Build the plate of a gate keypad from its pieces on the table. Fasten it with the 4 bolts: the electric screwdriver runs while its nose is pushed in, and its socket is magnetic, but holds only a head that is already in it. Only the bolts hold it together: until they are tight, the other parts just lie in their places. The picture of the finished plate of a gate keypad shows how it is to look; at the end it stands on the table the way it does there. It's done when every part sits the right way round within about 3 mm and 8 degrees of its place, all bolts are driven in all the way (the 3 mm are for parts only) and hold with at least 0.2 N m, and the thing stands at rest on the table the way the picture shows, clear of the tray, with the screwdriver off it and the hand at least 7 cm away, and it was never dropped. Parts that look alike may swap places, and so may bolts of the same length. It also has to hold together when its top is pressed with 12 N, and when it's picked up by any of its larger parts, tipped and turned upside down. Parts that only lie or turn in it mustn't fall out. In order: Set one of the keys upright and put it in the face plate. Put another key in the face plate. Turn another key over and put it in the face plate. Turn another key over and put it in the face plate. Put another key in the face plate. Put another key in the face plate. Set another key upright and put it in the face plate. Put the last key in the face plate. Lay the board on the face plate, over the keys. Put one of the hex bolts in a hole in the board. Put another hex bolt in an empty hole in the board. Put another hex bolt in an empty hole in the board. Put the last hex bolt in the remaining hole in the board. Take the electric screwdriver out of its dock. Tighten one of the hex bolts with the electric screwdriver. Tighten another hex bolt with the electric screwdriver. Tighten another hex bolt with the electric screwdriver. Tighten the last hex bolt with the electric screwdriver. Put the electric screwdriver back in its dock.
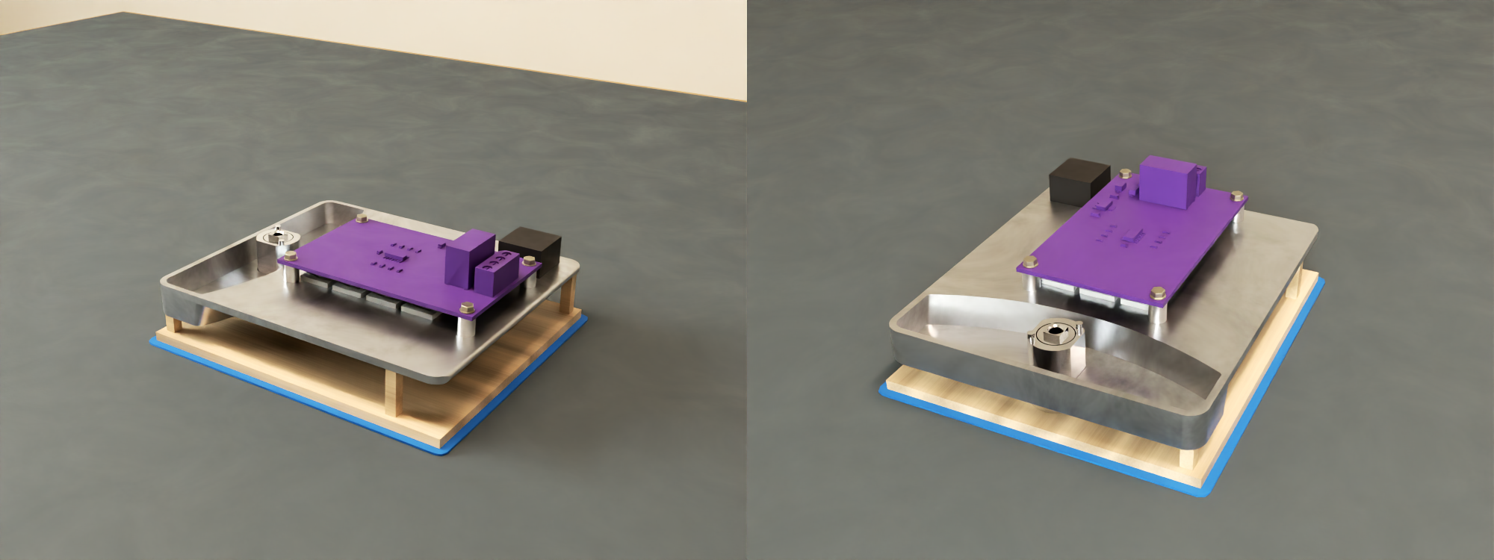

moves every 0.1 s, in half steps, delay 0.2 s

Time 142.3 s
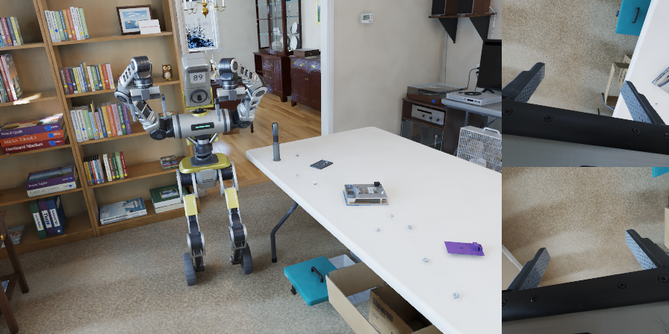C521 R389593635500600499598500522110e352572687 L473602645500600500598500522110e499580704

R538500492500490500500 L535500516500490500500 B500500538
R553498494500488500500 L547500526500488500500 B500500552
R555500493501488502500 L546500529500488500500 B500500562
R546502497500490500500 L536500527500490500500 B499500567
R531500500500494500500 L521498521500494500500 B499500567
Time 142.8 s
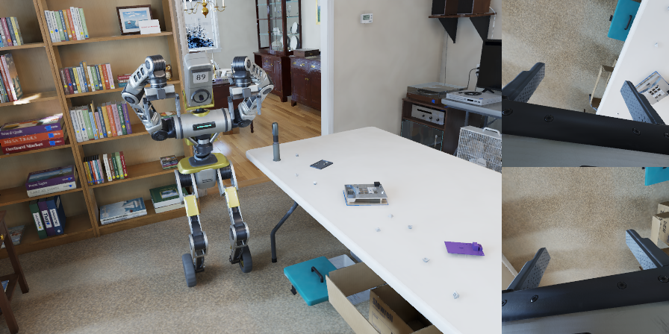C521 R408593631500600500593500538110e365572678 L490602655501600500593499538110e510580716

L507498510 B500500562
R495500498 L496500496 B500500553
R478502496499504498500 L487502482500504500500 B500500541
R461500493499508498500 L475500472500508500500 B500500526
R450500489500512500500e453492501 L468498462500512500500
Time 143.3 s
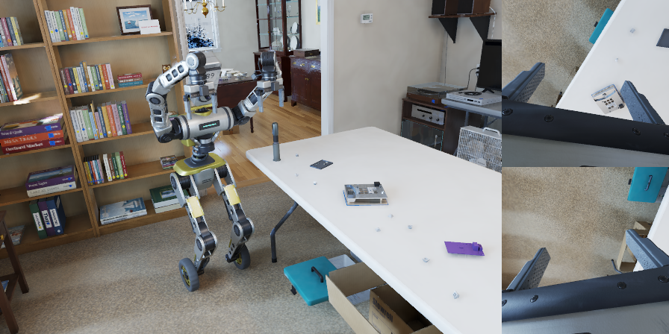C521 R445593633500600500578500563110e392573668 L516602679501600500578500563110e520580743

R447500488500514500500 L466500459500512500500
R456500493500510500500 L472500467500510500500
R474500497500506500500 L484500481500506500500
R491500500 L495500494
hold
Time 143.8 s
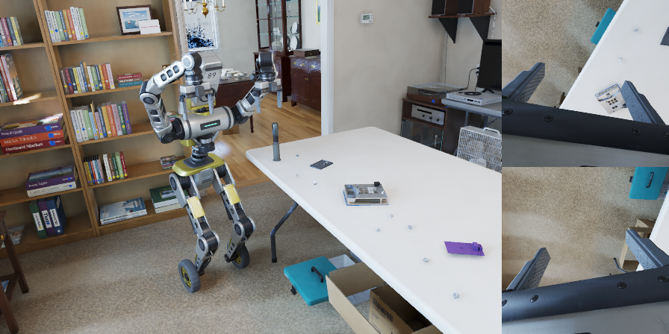C521 R438593632500600500581500559110e384572666 L511602674500600500581500559110e514580739

L500500500
hold
R499500498
hold
R500500500
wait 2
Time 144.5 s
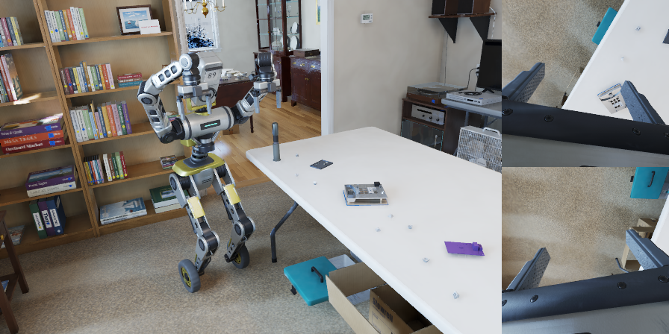C521 R437593632500600500582500558110e383572666 L511602673500600500581500558110e514580738

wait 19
L501500502500498500500
L501504506500492500500
L504512516498484501460e515492526
L511522530497468504460e523484551
L518530545498450505460
L521540556496436506460
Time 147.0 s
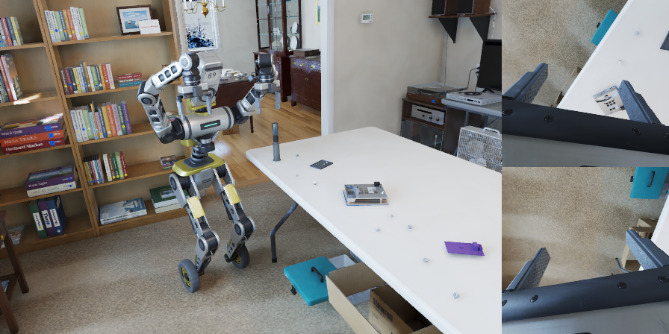C521 R437593631500600500582500558110e383572666 L511604676500600499576501566087e515580741

L523548564497428508468e547502589
L526550570500424509500
L526548570500422509500
L524548566501422511500
L522548567501422511500
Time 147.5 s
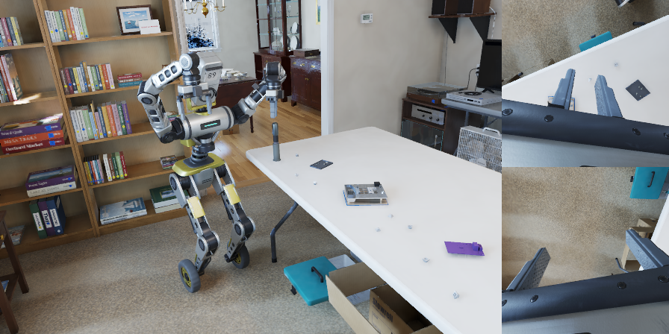C521 R437593632500600500582500558110e383572666 L518616693495600495521506598030e527579762

L521546568501424511500
L521544570504424512500e531552576
L523540569504424513500
L525536568504424513500e525566568
L525532568506424513500
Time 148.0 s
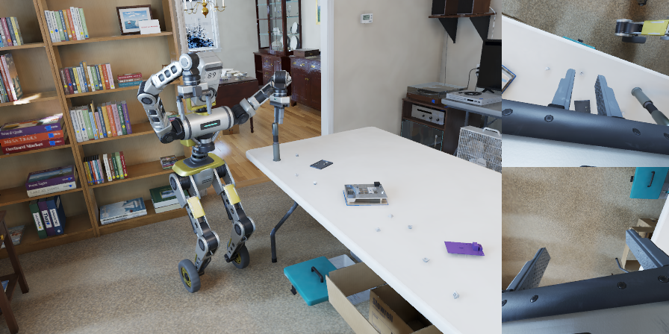C521 R437593632500600500582500558110e383572666 L524629711489599490449503586030e535589785

L525534568507424514500e513574565
L523536569508424516500
L524538571508424516500
L524536571508424516500
L524534571511424517500
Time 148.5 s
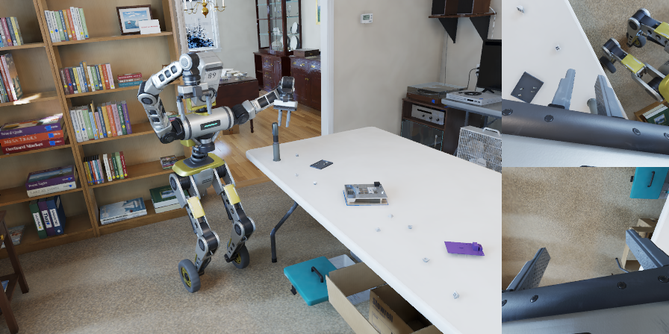C521 R437593632500600500582500558110e383572666 L531639730484598486405489530030e540608804

L525532568512426519500
L524534566512426519500
L522536567513426518500e470568542
L522538567514426520500
L523544569515426521500e456544547
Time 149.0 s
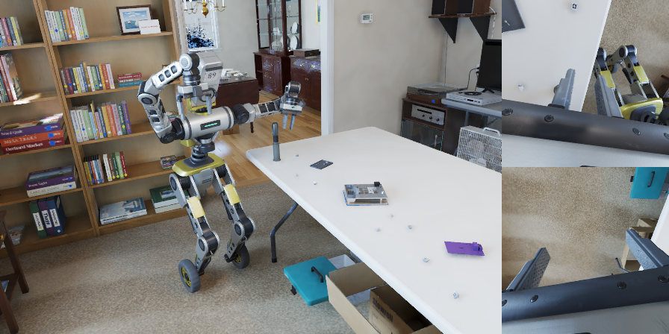C521 R437593632500600500582500558110e383572666 L538649749479596481413473460030e536632818

L526550570515428521500e448526553
L528556569515428521500e443508555
L527562567515428521500e440490555
L524568566516430523500e440472550
L525570568518430522500e447460542
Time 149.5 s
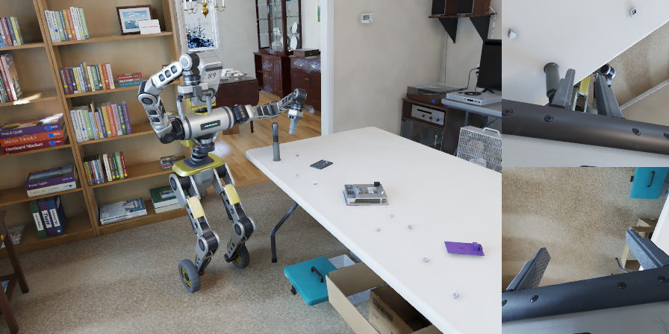C521 R437593632500600500582500558110e383572666 L545663768474594477467469411030e522642832

Re498498501 L524570571518428522500
L524568571519430524500
L523566569519434524500e480496510
Re499502498 L520566562518440522500
L513560545515454517500
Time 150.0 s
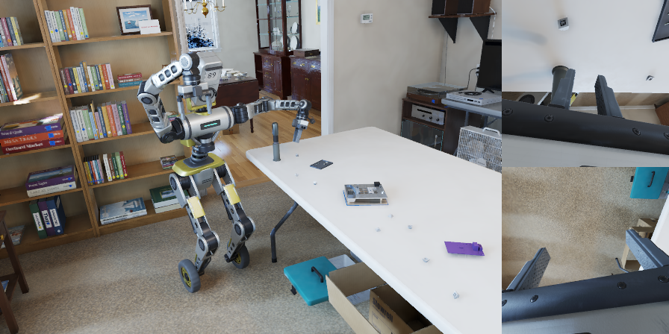C521 R437593632500600500582500558110e383572666 L551681787469591473536485408030e509635842

L509552531511470513500
L505536515505484506500
L503524505
L502512499
hold
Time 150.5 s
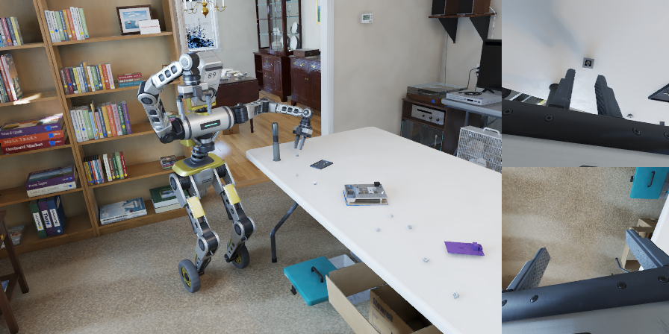C521 R437593632500600500582500558110e383572666 L554695797466590471565500424030e508635843

hold
hold
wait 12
L500502500498498501500
L501510497493492508500
L500520496487488513500
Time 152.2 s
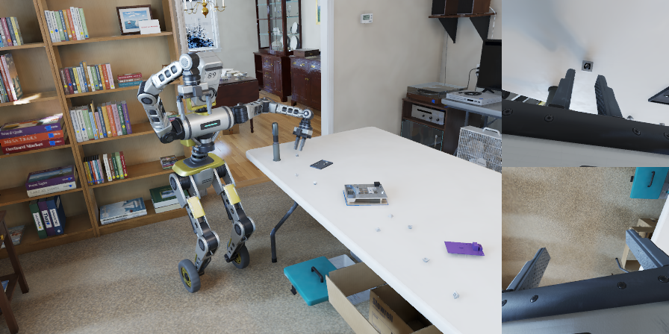C521 R437593632500600500582500558110e383572666 L555696796467590471565500424030e509635842

L500530496488492513500
L499530498495496507500
L500522500
L500512500500498500500
hold
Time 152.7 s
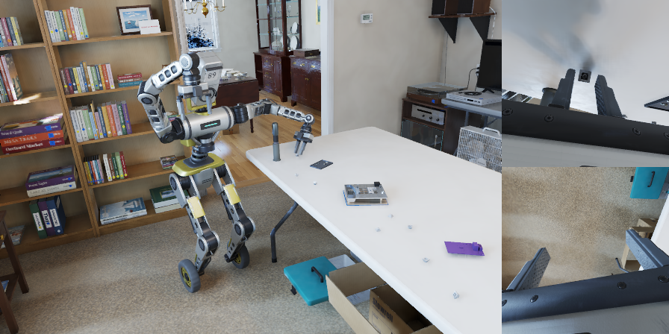C521 R437593632500600500582500558110e383572666 L555702796461584462570500428030e511637841

hold
L500500500500500500484
hold
hold
hold
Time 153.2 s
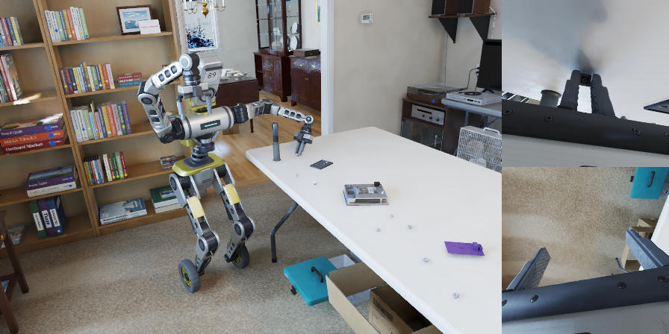C521 R437593632500600500582500558110e383572666 L554703796461584462570500429017e511637841

L500500500500500500496
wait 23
L500498500
L500490500
L502482499504498498500
L505476497513496496500
L511478495529492490500e498488501
Re500500500 L517484494543486483500
L521490492554480478500
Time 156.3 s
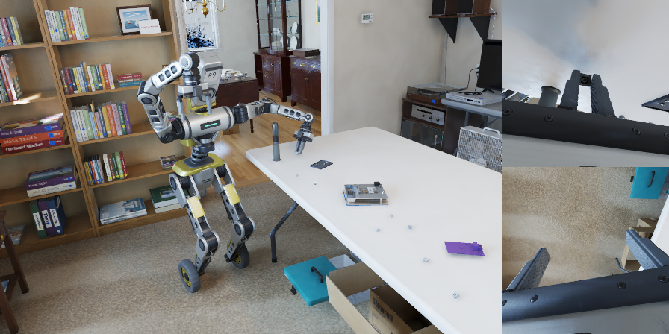C521 R437593632500600500582500558110e383572666 L555700795463586465571502430017e510635841

L522496491560476472500
L524498490562474467500
L527498491562474462500
L527496491558474460500
L524498490552476461500
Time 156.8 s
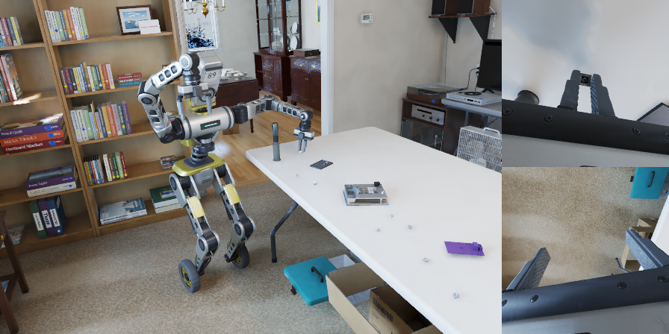C521 R437593632500600500582500558110e383572666 L561697793488599508585515450017e516630838

L521504492543482465500
L513512496530488474500
L508518498517492485500
L504520498508496494500
L500518500
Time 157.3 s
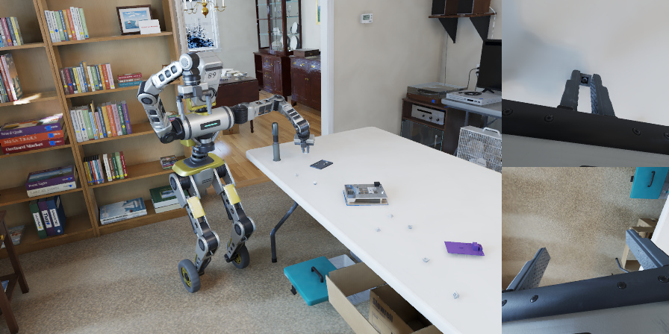C521 R437593631500600500582500558110e383572666 L566698791514585550596501471017e530629826

L500510500
L500504500
L500502500
L500502500500500500515
L500500500500500500513
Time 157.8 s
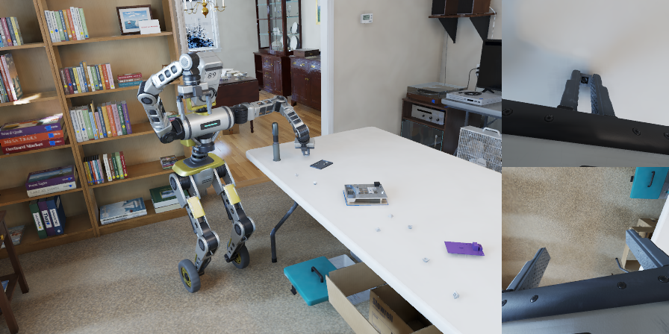C521 R437593632500600500582500558110e383572666 L567702791515583553596500473017e532630823

hold
hold
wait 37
L500498500
L500490500
L502478499498500501500
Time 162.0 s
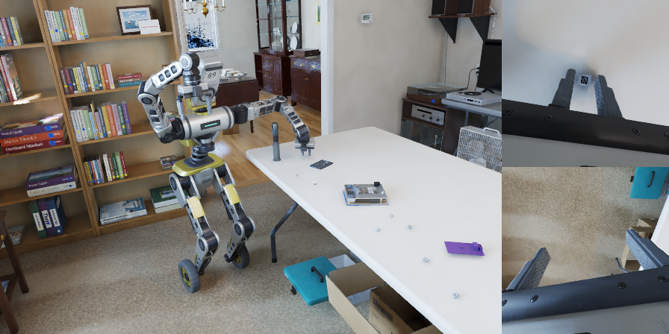C521 R437593632500600500582500558110e383572666 L567702791515583553596500473030e532630823

L502464499496500500500
L500458500488500504500
L500462500473500509500e465502538
L499474498459500512500
L498488496446500513500
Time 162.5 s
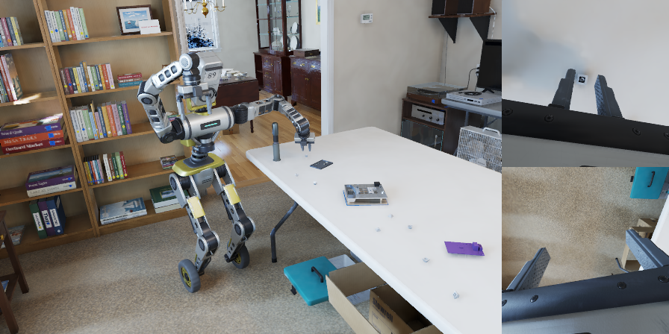C521 R437593631500600500582500558110e383572666 L567693791514587547596500473030e529629826

L497500495443498515500
L499512494453498513500e459514530
Re496494500 L499520494469500509500
L500520496485500505500e490508507
Re495494498 L500516500
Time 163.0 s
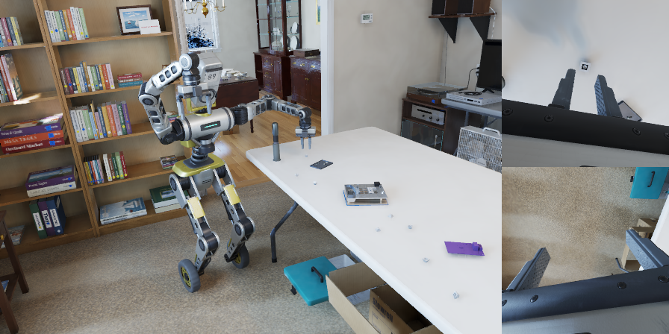C521 R437594632500600500582500558110e384573666 L567693789502600504596499474030e516630838

Le498508501
hold
L498500501500500500500
hold
hold
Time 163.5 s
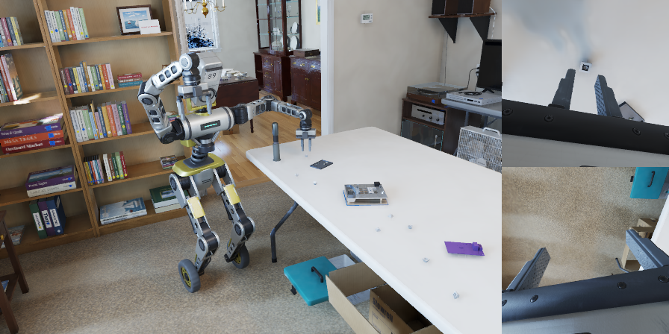C521 R437593632500600500582500558110e383572666 L567695789500600500596500474030e515632839

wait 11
L500502500
L500512500
L500522500
L498528501
L498528501
L500522500
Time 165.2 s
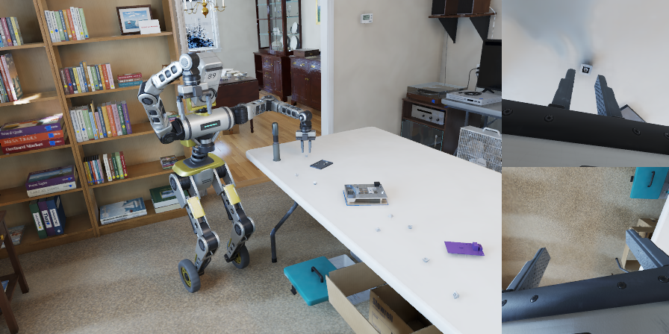C521 R437593632500600500582500558110e383572666 L567699789500600500596500474030e515631839

L500512500
L500506500
hold
hold
L500500500500500500484
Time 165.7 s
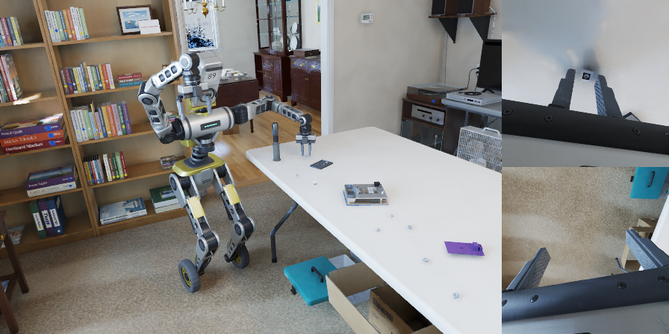C521 R437593632500600500582500558110e383572666 L566703789500600500596500474030e516631838

hold
hold
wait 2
L500498500500500500496
hold
L500500500
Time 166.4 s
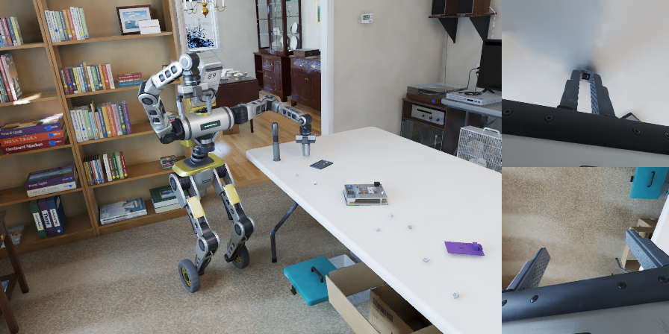C521 R437593632500600500582500558110e383572666 L566703789500600500596500474017e516631838

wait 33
L500498500
L500492500
L500482500
L498464501
L496446500
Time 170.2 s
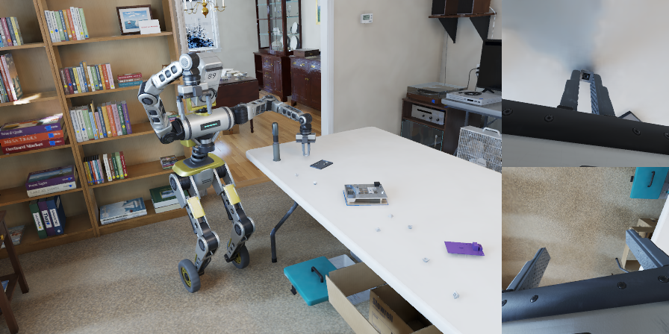C521 R437593632500600500582500558110e383572666 L566702789500600500596500474017e516631838

L490426498e488506508
L486412494
L479406495
L475404495
L471402496e496484502
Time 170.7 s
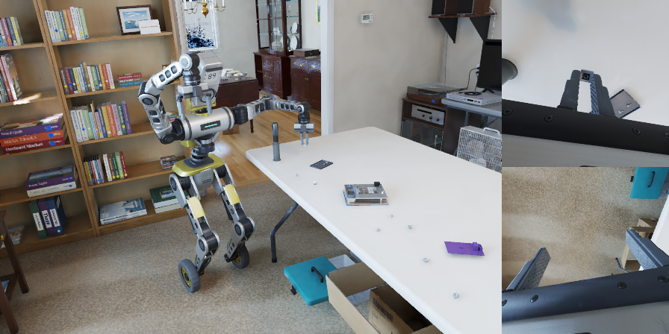C521 R437593632500600500582500558110e383573666 L564683788501600500596499474017e513631840

L470402499e496466502
Re500500500 L472404498e496454500
Re509516504 L474408497e496452497
L476416496e497456495
L478424496e497460495
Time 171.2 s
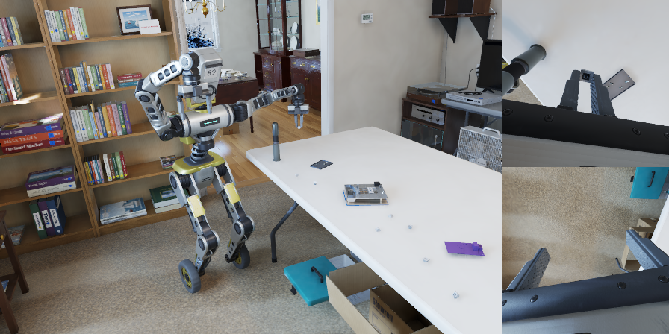C521 R437593632500600500582500558110e381569665 L556656788501600500596499474017e512625841

L484444499e496466496
L491468500
L497486499
L499496498
hold
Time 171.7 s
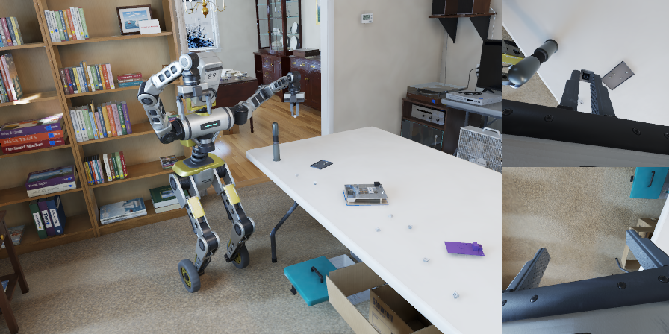C521 R437593632500600500582500558110e383572666 L552641787500600500596500474017e511616839

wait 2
B500500497
R490500498500502500500 L502500490500502500500 B500500485
R471500496500506500500 L507500470500508500500 B500500468
R451500496500512500500 L510500448500512500500 B500500452
R445500496500514500500 L509500442500512500500 B500500443
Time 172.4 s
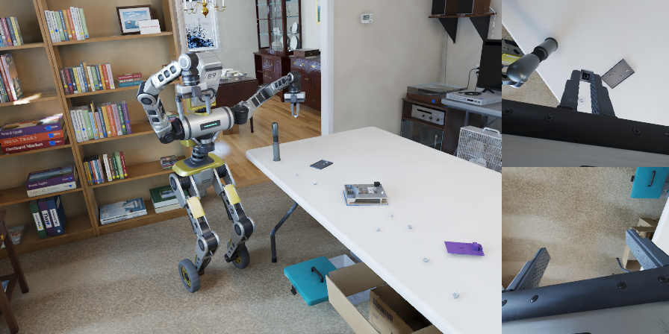C521 R434593631500600500583500556110e381572667 L552641784500600500596500471017e514616837

R455500500500510500500 L505500453500510500500 B500500441
R477500503 L501500475 B500500447
R503500501500500500500 L499500503499500498500 B500500459
R528500497500494500500e523492497 L502500530499494498500 B500500476
R547500492500488500500 L504500552500488500500
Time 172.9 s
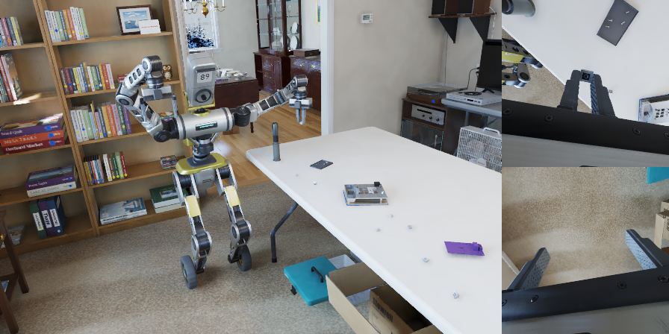C521 R398594632500600499596500530110e354573679 L555640745500600500584500445017e537618807

R555498493500488500500 L504502558498488501500
R544500494500490500500 L503500546498490501500
R522500496 L501498524
R508500498500498500500 L500500509
L500500504
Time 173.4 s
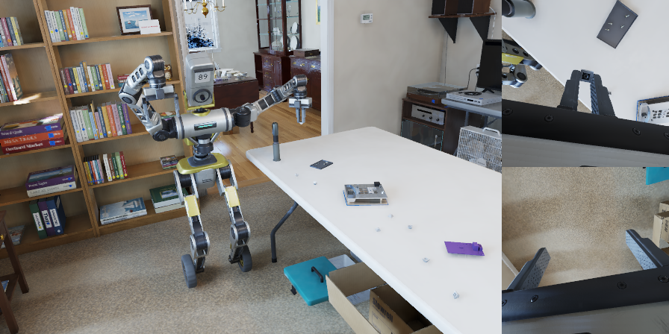C521 R403593632500600500594500534110e360572679 L556641751500600499586499449017e530614813

R502500499
hold
hold
hold
hold
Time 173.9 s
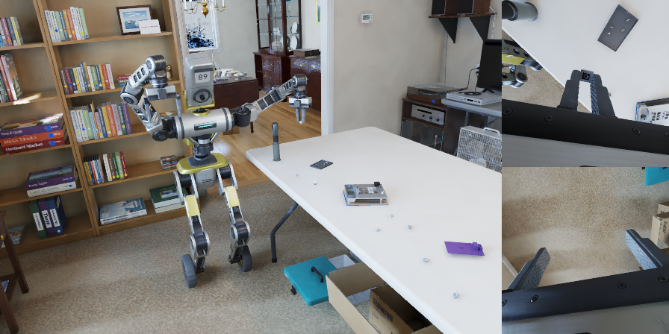C521 R405593632500600500594500534110e361572678 L556640753500600499586500449017e529614814

B502500500
B507500500
B513500500
B519500500
B525500500
B530500500
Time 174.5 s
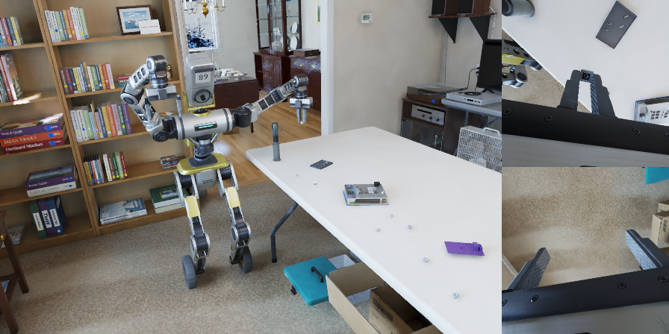C521 R406593628500600499594500534110e362572676 L557640749500600499586499449017e530614811

B534500499
B539500499
B544500500
B548500500
B552500499
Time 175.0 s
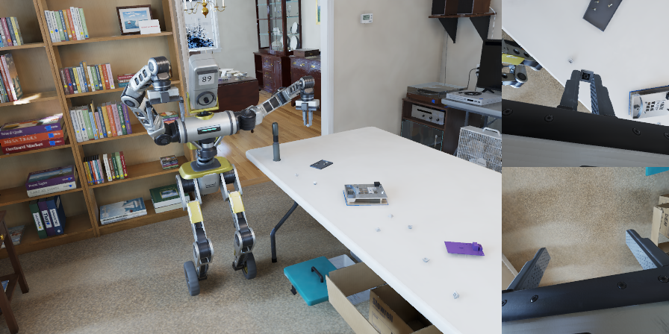C521 R412593611500600499594500534110e368572660 L563640731500600499586499449017e536614795

B556500499
B560500500
B563500500
B565500499
L499500498 B567500499
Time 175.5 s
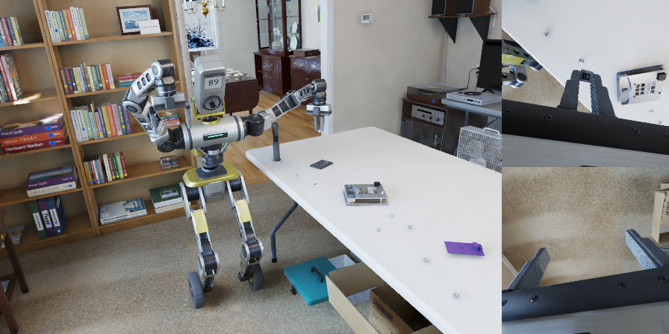C521 R422593582500600499594500534110e378572632 L574640702500600499586500449017e547614767

B570500499
B571500499
B572500500
L501500502 B573500500
B573500499
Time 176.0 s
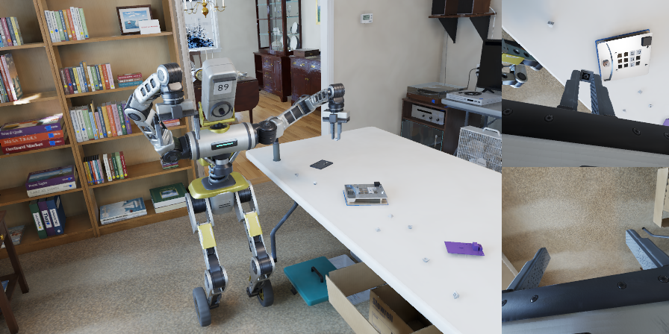C521 R435593546500600500594500534110e390572597 L587640666500600500586500449017e560614731

B573500499
R498500501 B572500499
B571500499
B570500499
B568500500
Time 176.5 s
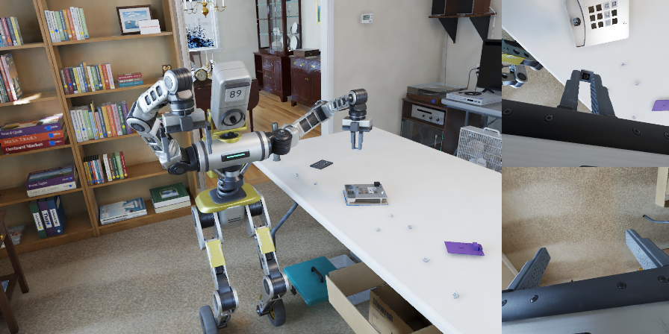C521 R448593508500600500594500534110e404572559 L601640628500600500586500448017e573614693

R502500499 B566500500
B563500499
B560500499
B556500500
B552500500
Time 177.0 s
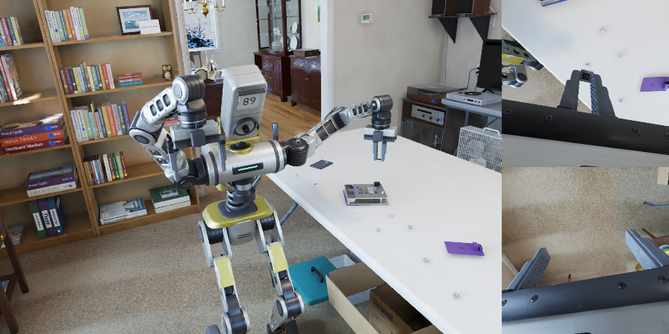C521 R460593473500600500594500533110e416572524 L613640593500600500586500448017e586614657

B548500499
B544500499
B540500500
B535500500
B529500500
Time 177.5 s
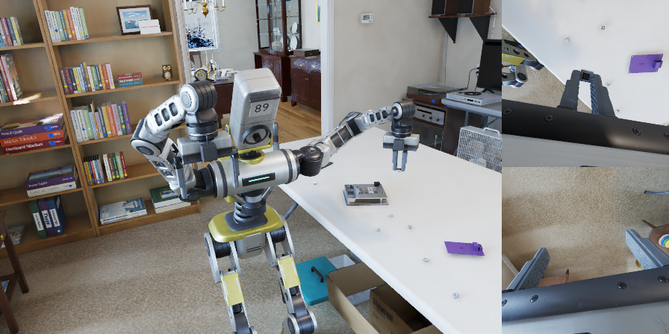C521 R469593448500600500594500533110e425572498 L622640567500600500585500448017e595614631

B524500500
B519500500
B513500500
B508500500
hold
